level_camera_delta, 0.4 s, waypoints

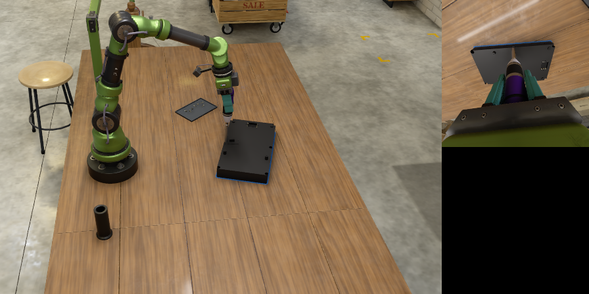R 56 944 1466, 20 98 -1, 5 0 100, 39. Camera 1902, 2 61 79, 100 -3 0

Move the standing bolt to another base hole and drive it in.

R498499502500466499462
